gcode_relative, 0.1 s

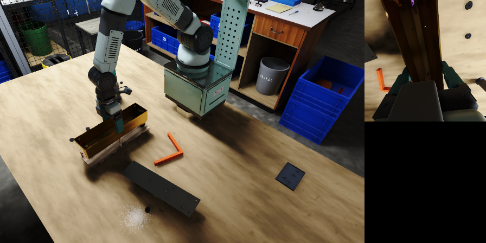R 430 -75 115, -1 0 -100, 5 -100 0, 81. Camera 754 585 790, -55 -48 -68, -69 72 4

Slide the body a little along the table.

G91 G1 X4.0 Y-0.8 Z-1.0 A0.0 B0.0 C0.0 S70.7
